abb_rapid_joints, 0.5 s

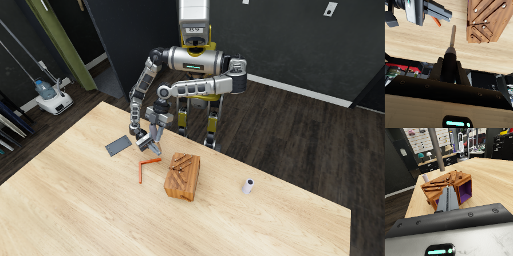R joints 22 33 -31 89 -65 36 -77, 533 -87 170, 50 86 -9, 87 -50 0, 2. L joints 111 7 -99 79 -96 69 -123, 550 -64 343, 51 -17 -84, 33 95 0, 29. Torso joints 424. Base. Camera 969 240 1000, -60 -18 -78, -25 97 -3
T_ROB_R: MoveAbsJ [22.1,32.9,-30.6,89.3,-64.7,36.2,-77.1], vmax, fine, tool0;
T_ROB_R: g_MoveTo 1.8;
T_ROB_L: MoveAbsJ [110.8,6.6,-98.8,79.1,-96.1,68.7,-122.8], vmax, fine, tool0;
T_ROB_L: g_MoveTo 29.2;
Set_torso [423.8];
Set_base [0.0,0.0,0.0];

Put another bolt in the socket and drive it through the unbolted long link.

T_ROB_R: MoveAbsJ [22.1,32.9,-30.6,89.3,-64.6,36.3,-77.2], vmax, fine, tool0;
T_ROB_R: g_MoveTo 0.0;
T_ROB_L: MoveAbsJ [109.5,4.7,-99.6,79.9,-98.2,67.2,-120.1], vmax, fine, tool0;
T_ROB_L: g_MoveTo 19.5;
